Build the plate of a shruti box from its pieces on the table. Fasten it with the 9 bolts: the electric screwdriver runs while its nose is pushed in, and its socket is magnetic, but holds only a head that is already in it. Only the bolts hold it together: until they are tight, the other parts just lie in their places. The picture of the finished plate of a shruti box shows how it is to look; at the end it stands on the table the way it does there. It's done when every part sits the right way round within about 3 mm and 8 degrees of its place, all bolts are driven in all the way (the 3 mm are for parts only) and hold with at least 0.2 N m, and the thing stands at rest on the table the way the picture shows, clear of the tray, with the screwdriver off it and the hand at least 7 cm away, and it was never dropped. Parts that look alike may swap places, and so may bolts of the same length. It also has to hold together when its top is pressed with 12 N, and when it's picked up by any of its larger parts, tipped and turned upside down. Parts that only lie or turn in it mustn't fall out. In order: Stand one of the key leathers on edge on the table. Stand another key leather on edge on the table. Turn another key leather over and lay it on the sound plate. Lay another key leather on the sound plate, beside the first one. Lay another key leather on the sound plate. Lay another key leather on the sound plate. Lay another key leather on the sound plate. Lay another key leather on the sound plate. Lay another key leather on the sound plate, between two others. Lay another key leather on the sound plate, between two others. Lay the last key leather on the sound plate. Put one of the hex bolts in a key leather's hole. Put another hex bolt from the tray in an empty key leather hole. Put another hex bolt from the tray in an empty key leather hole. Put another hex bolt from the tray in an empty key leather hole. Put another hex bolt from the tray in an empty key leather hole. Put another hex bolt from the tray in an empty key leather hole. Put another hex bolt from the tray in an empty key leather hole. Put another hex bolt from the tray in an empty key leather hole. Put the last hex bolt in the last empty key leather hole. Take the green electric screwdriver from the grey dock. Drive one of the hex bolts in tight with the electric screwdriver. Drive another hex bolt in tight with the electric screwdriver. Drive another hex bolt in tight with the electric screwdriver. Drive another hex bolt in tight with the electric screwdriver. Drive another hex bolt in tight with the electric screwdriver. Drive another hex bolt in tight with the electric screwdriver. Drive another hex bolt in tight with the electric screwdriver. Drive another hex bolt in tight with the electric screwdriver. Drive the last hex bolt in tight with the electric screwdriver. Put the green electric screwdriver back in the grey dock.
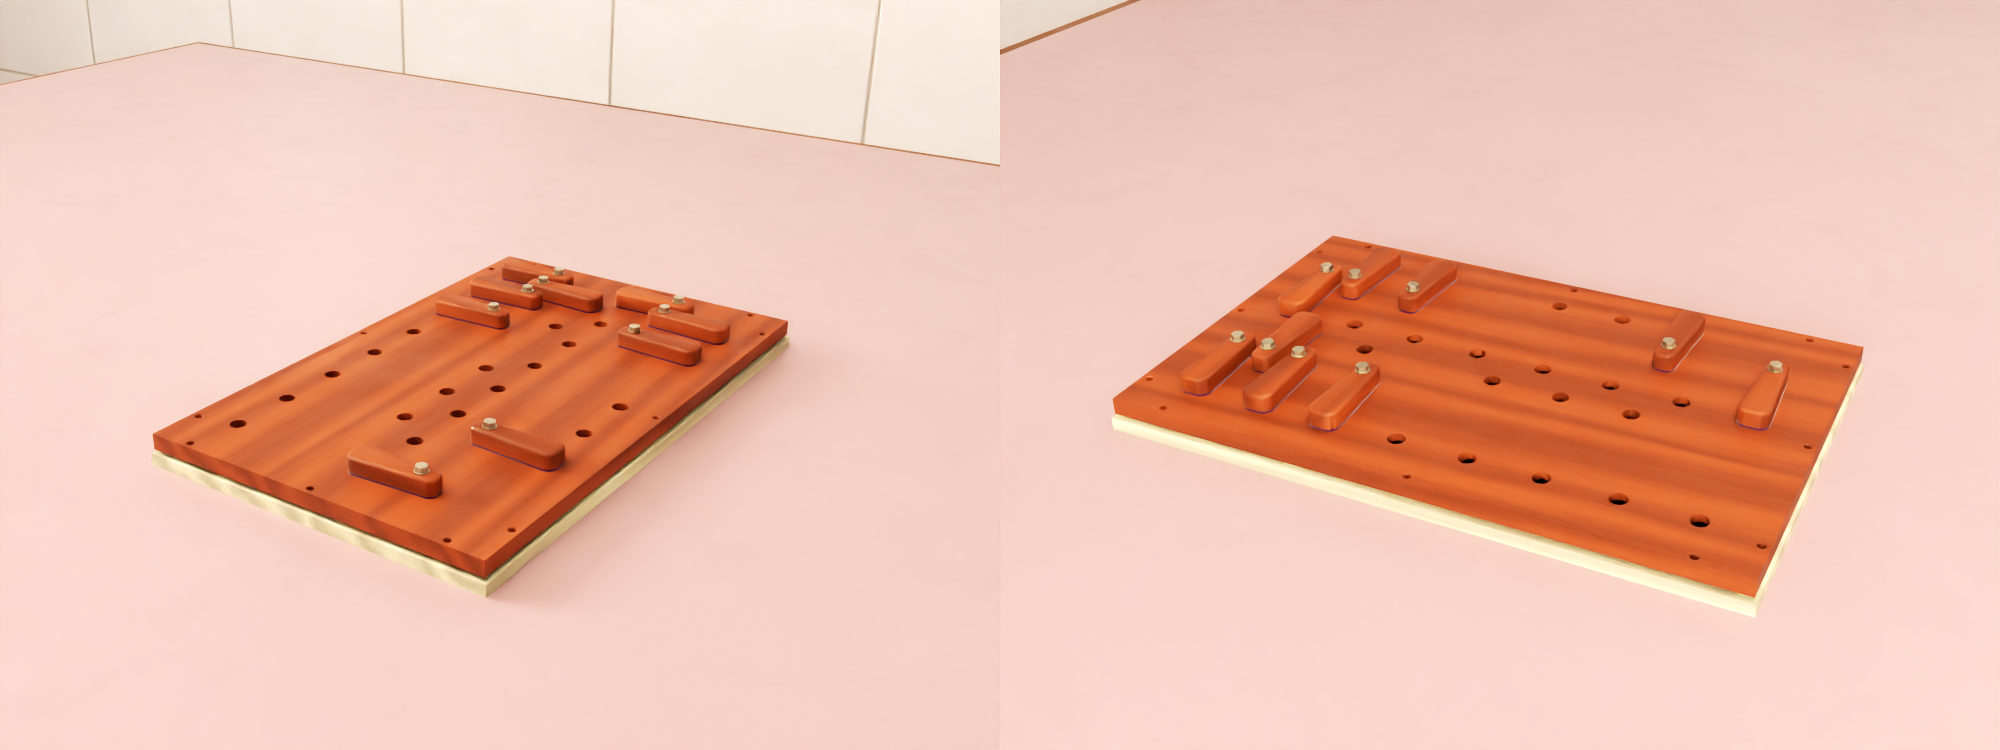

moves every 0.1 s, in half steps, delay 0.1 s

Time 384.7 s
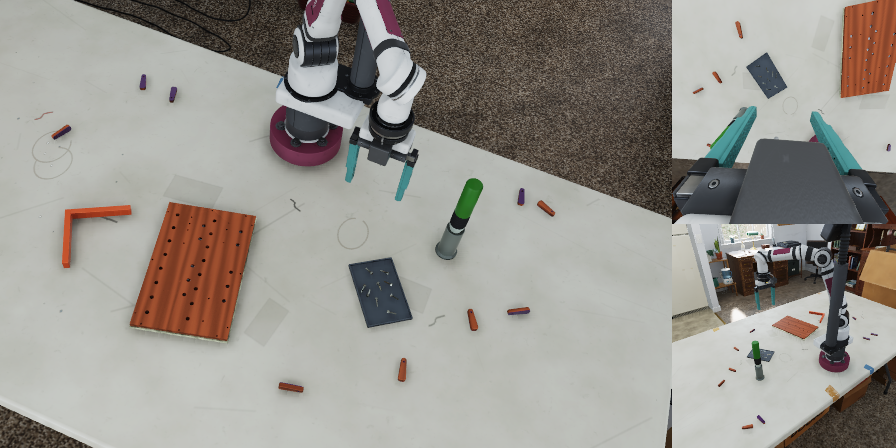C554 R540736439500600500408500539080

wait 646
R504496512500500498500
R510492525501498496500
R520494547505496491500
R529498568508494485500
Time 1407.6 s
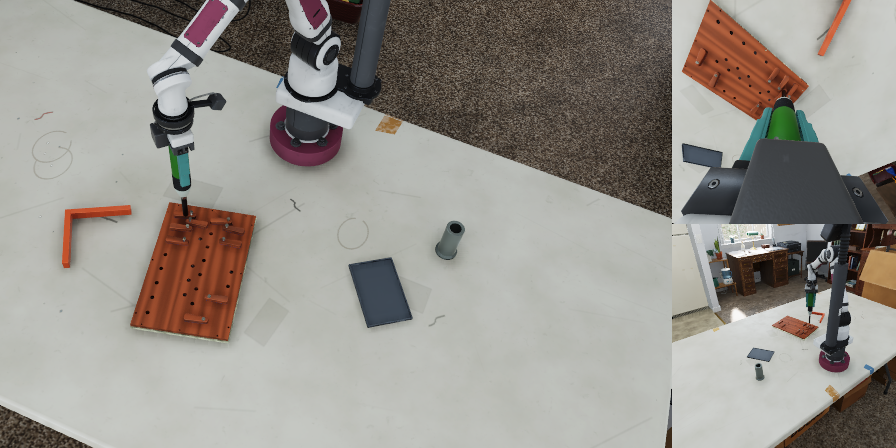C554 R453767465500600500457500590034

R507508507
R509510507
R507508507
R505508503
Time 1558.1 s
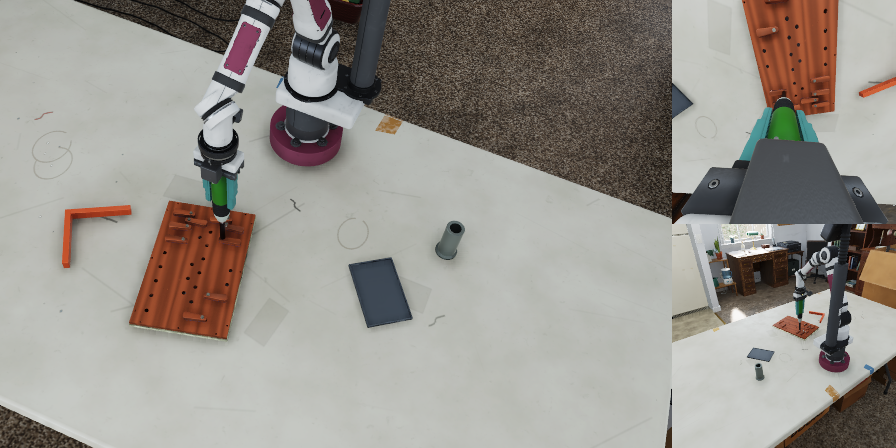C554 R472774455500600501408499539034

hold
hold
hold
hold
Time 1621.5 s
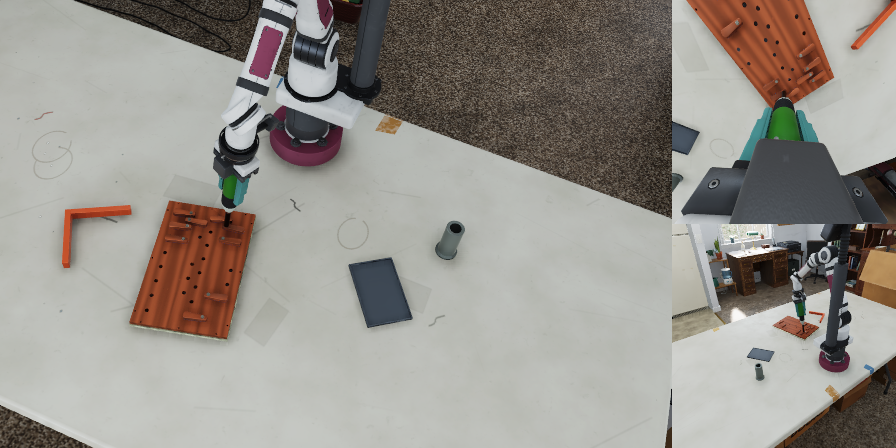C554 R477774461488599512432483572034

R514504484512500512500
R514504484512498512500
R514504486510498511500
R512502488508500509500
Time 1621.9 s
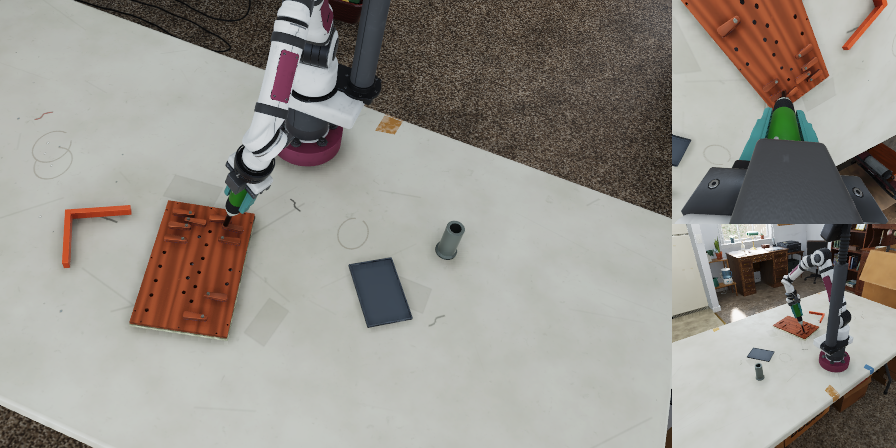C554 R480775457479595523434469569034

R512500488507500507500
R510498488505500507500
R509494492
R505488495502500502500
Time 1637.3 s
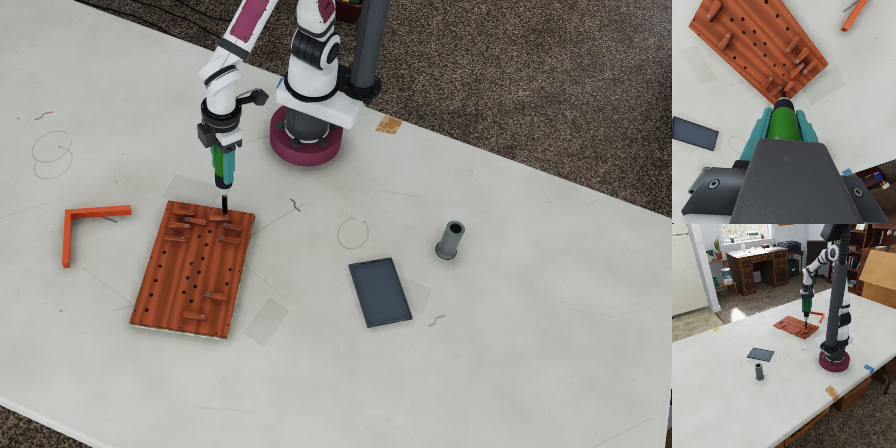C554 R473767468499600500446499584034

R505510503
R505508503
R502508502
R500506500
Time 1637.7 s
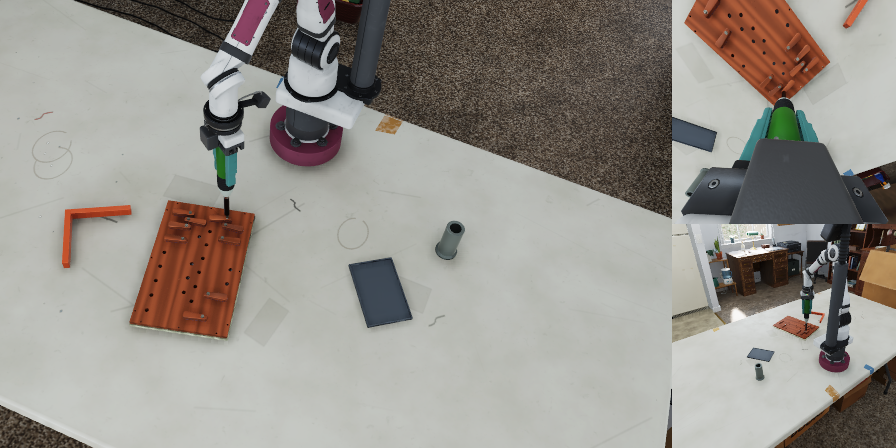C554 R473770469499600500446499584034

R500504500
R500504500
hold
R500500500
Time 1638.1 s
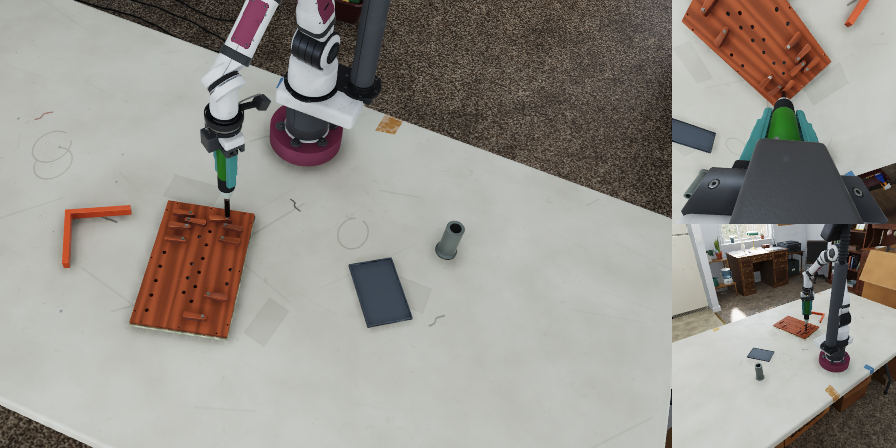C554 R474772469500600500446500584034

R500500500
hold
hold
hold
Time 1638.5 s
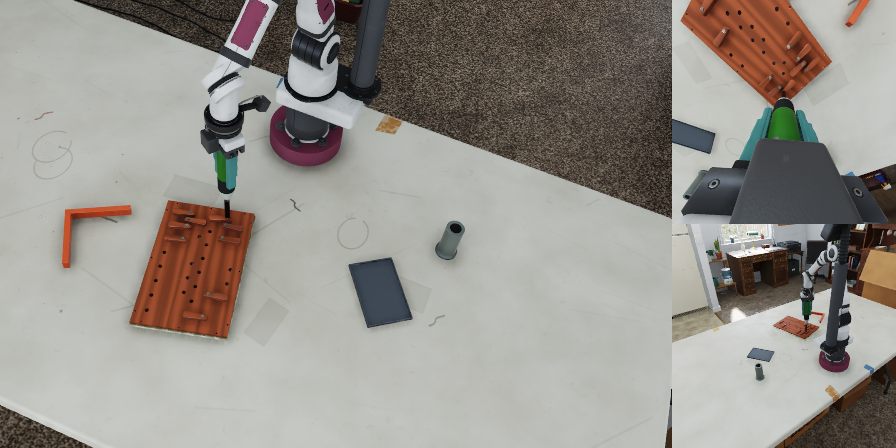C554 R474772469499600500446499584034

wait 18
R500496500
hold
R500498500
hold
hold
R498498502
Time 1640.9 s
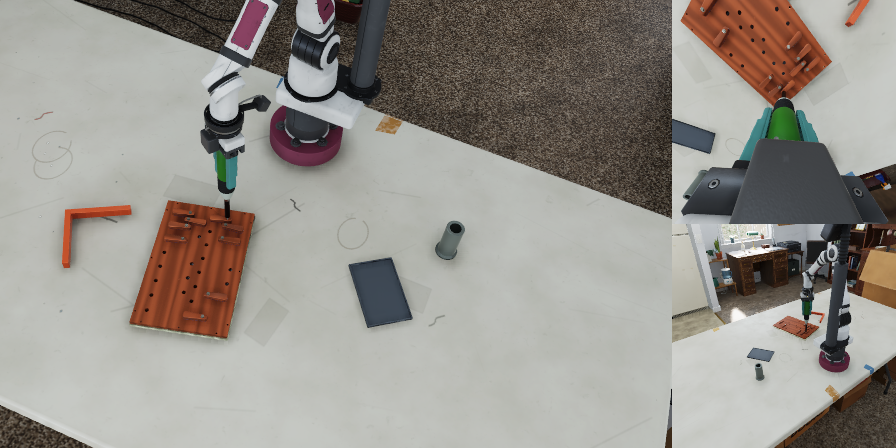C554 R474772469499600500446500584034

R498500500
hold
R500498498
R502498498
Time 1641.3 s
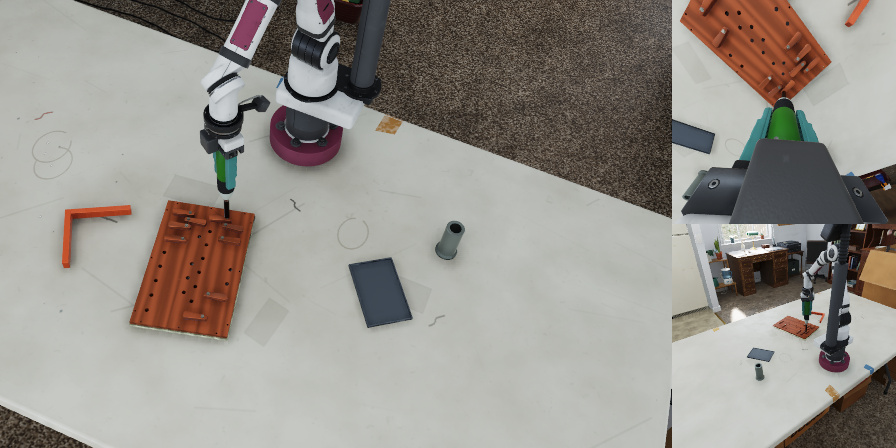C554 R473772469500600500446500584034

hold
R502498502
hold
R501500504
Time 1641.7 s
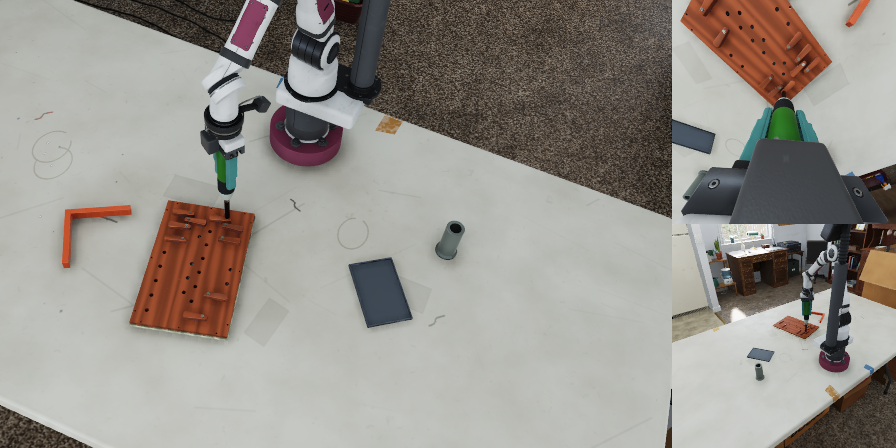C554 R474772469499600500446499584034

R498500502
R496500501
hold
R499500496
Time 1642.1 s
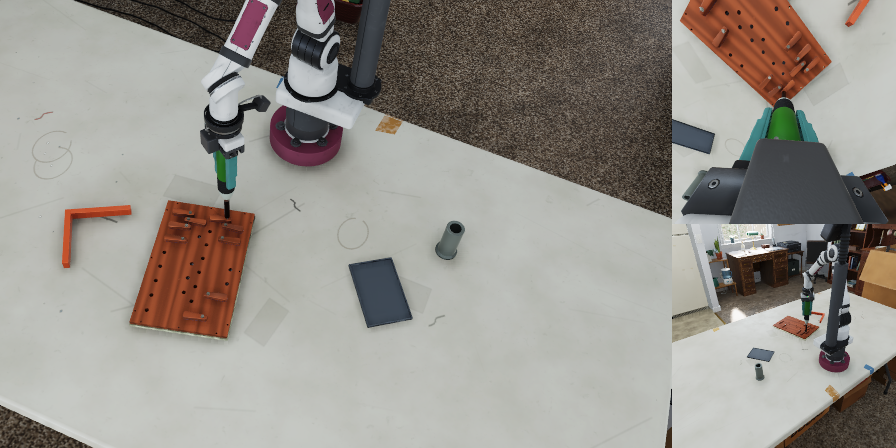C554 R473773469500600500446500584034

hold
R502502500
hold
R500504502
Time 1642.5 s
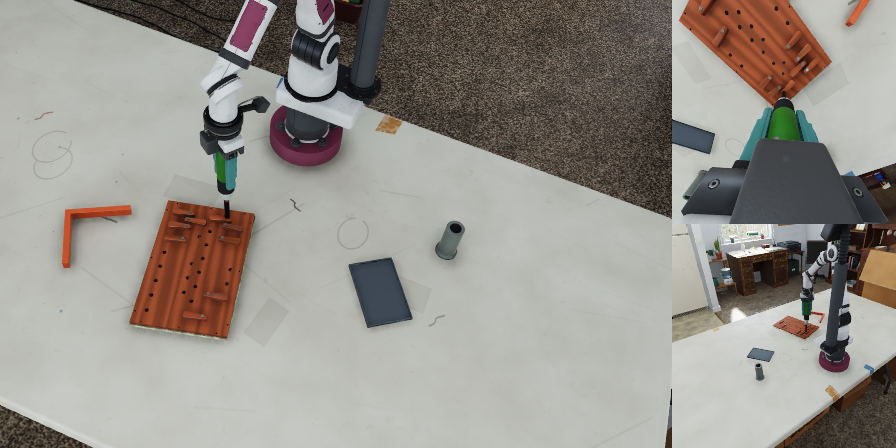C554 R473773469500600501446499584034

hold
R500504500
hold
R500504500
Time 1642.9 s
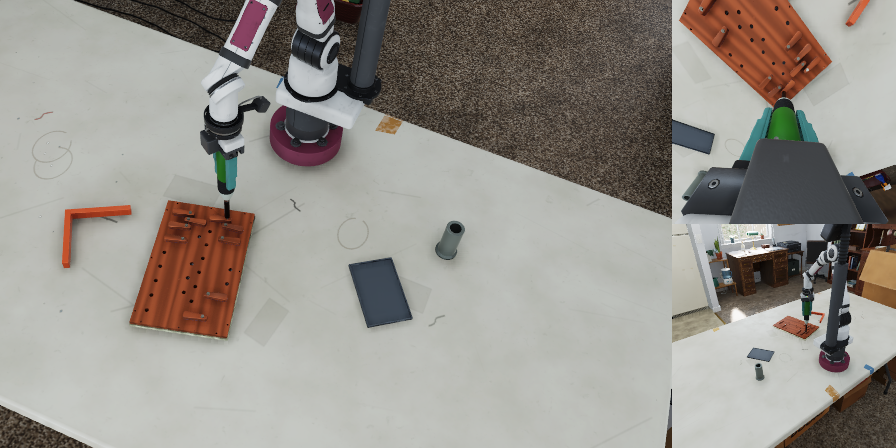C554 R473773469500600500446499584034

hold
R500506500
hold
hold
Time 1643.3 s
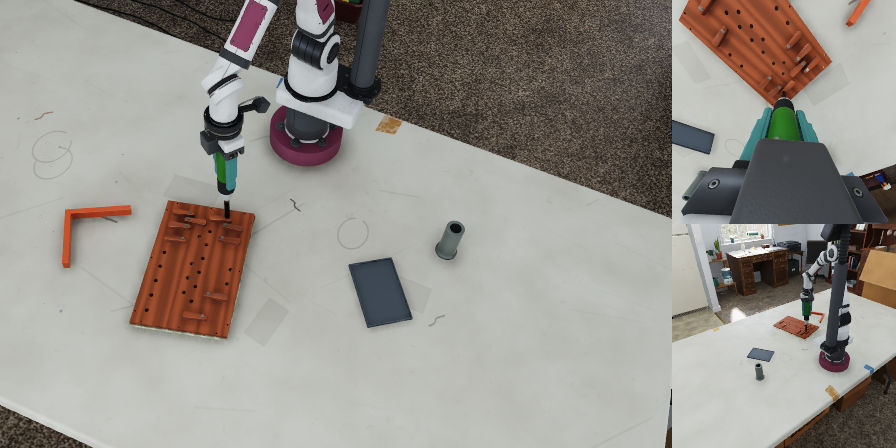C554 R473773469500600500446499584034

hold
R500506500
hold
hold
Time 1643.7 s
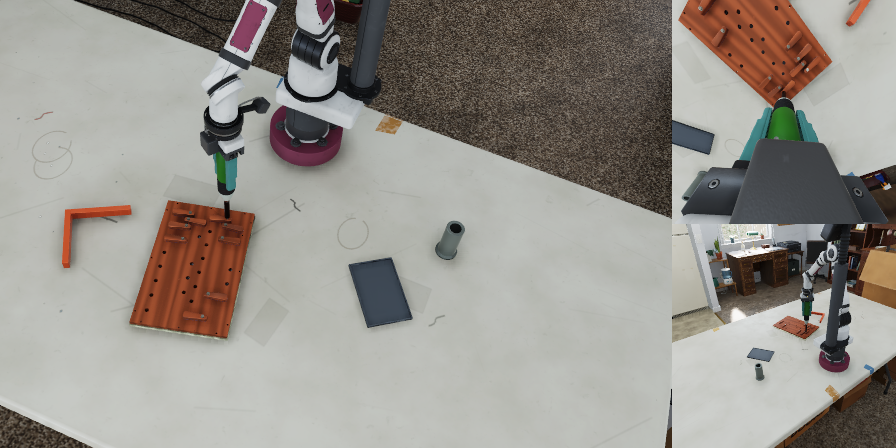C554 R473773469500600501446499584034

hold
hold
hold
hold
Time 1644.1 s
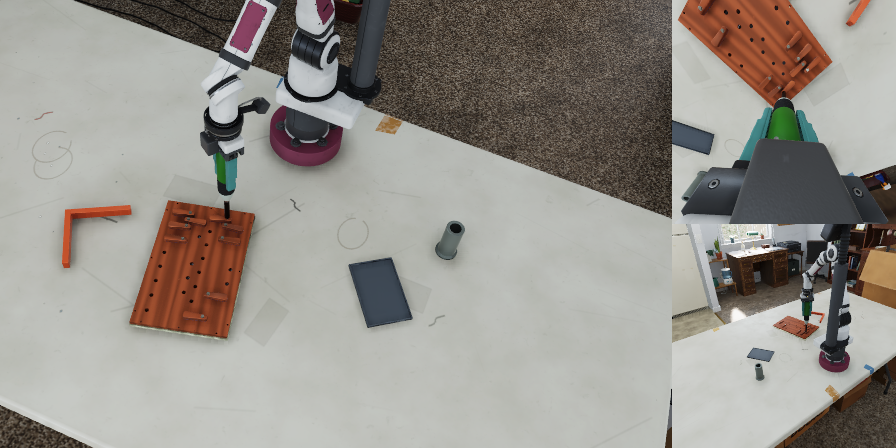C554 R473773469500600501446499584034

hold
hold
hold
R502504502
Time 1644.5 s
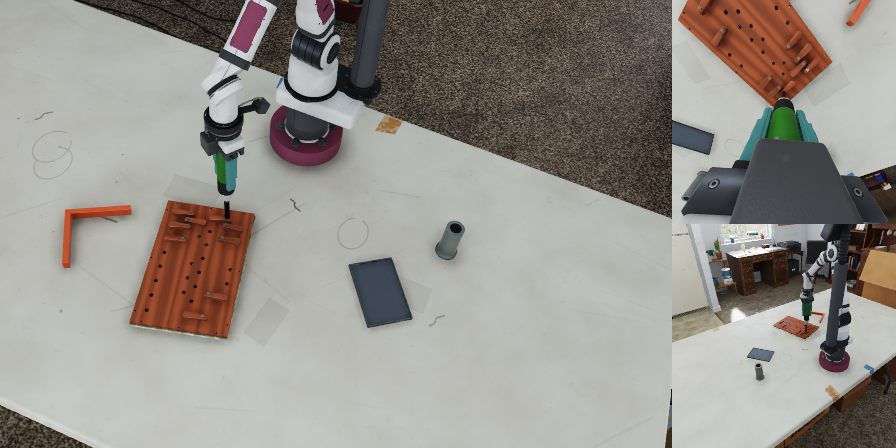C554 R473774469500600501446499584034

hold
hold
R500504500
hold
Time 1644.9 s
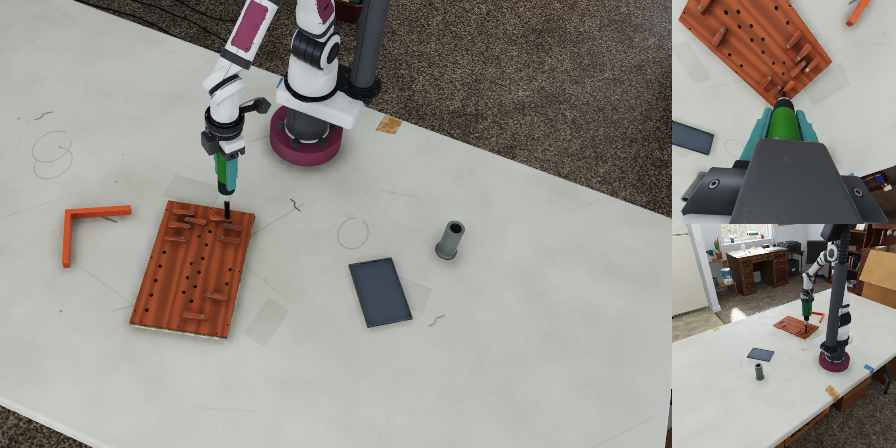C554 R474774469499600500446499584034

hold
hold
hold
hold
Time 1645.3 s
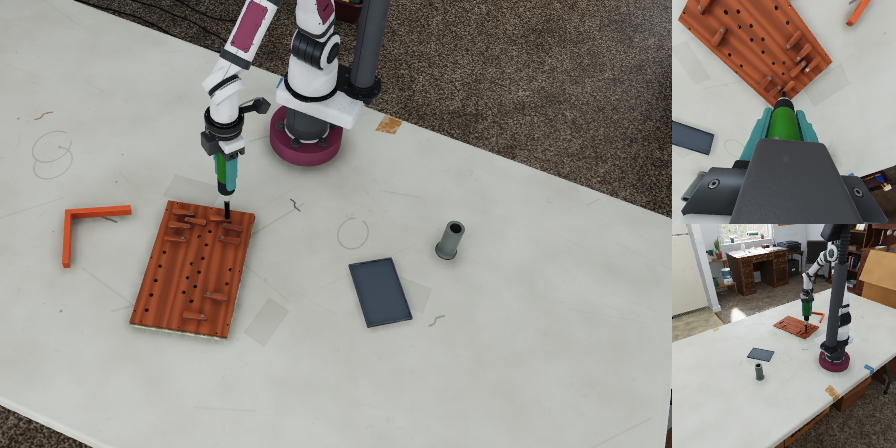C554 R474774469499600500446499584034

hold
hold
hold
hold
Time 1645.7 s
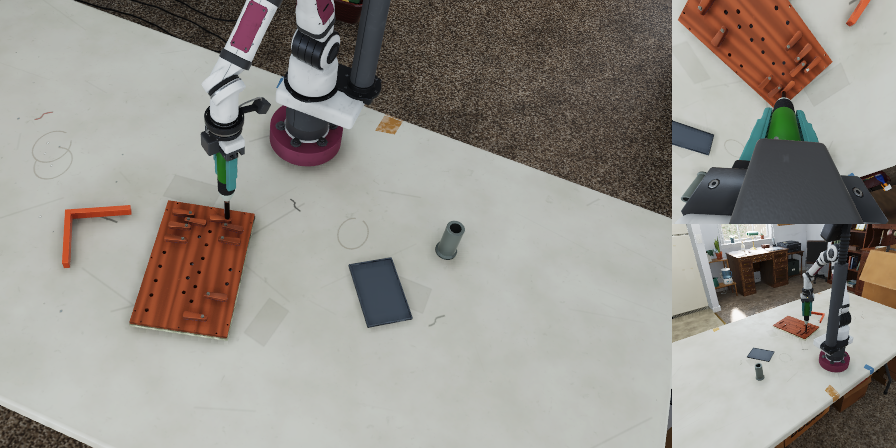C554 R474774469499600500446499584034

hold
hold
hold
hold
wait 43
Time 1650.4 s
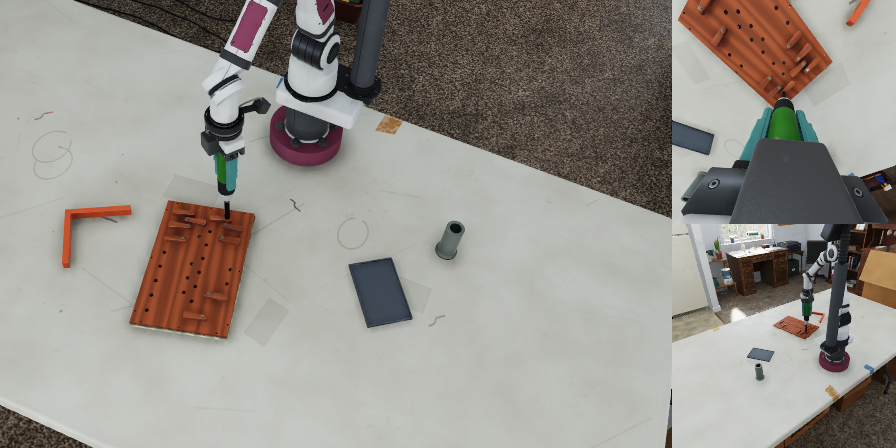C554 R474774469499600500446499584034

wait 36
R500504500
hold
hold
R500504500
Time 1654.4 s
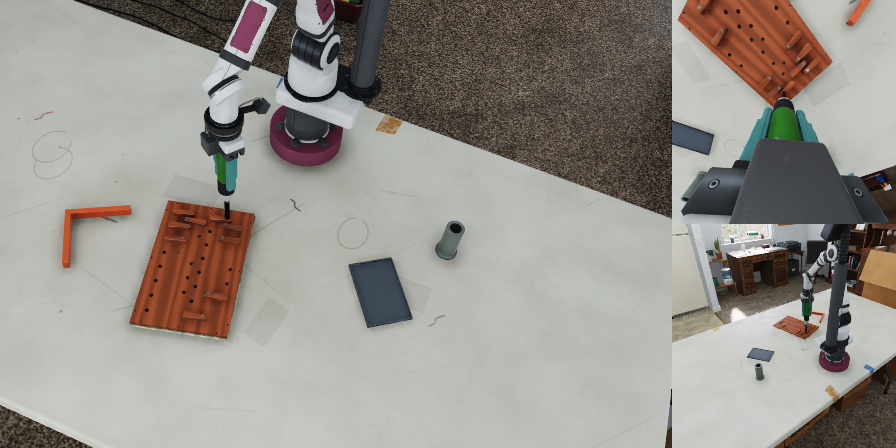C554 R473774469499600500446499584034

hold
R500506500
hold
hold
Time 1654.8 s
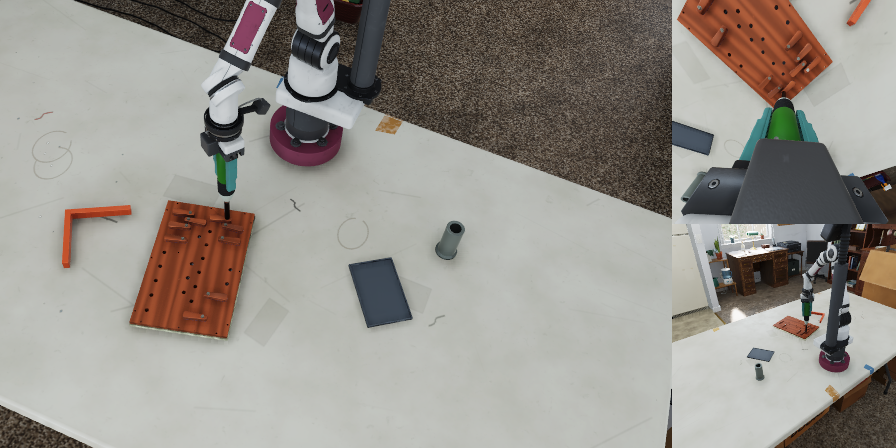C554 R473774469500600500446499584034

hold
hold
hold
hold
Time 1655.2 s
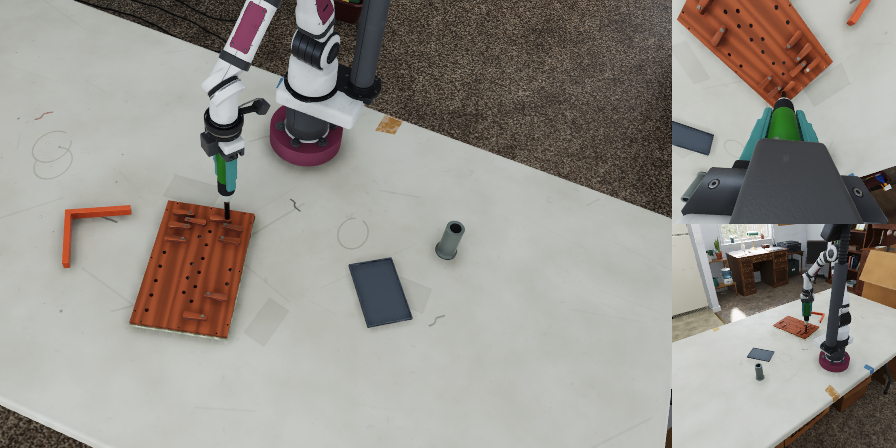C554 R473774469500600500446499584034

R500506500
hold
hold
hold
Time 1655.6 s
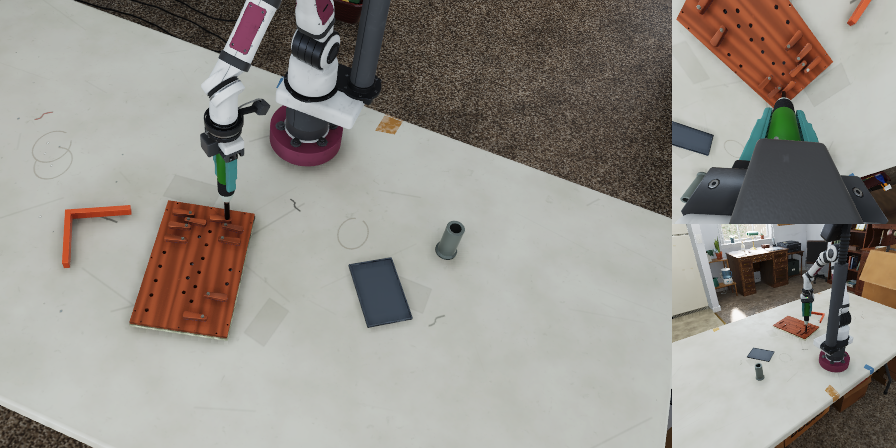C554 R473774469500600500446499584034

hold
hold
R502506502
hold
